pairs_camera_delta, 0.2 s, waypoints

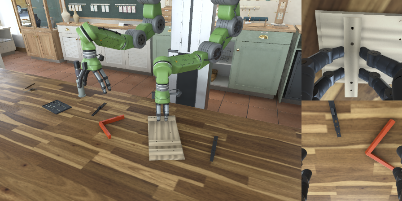R -273 -65 1042, 1 89 46, 91 19 -38, 126, tips 18 -74 147, 18 74 147, -18 74 147, -18 -74 147. L 54 80 1041, 1 89 46, 4 46 -89, 16, tips 18 16 145, 18 -16 145, -18 -16 146, -18 16 145. Base. Camera 589, -1 -89 -46

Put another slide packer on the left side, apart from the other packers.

R: position x=+0 y=+0 z=-1 rotation rx=+0.0 ry=+0.5 rz=+0.2 thumb thumb_x=+0 thumb_y=+0 thumb_z=+0 index index_x=+0 index_y=+0 index_z=+0 middle middle_x=+0 middle_y=+0 middle_z=+0 ring ring_x=+0 ring_y=+0 ring_z=+0 | L: position x=+0 y=+5 z=+3 rotation rx=+0.1 ry=+0.0 rz=+0.4 grip=-14 thumb thumb_x=+0 thumb_y=-15 thumb_z=-7 index index_x=+0 index_y=+23 index_z=-11 middle middle_x=+0 middle_y=+23 middle_z=-11 ring ring_x=+0 ring_y=-24 ring_z=-12 | base forward=+0 left=+0 turn_left=+0.0
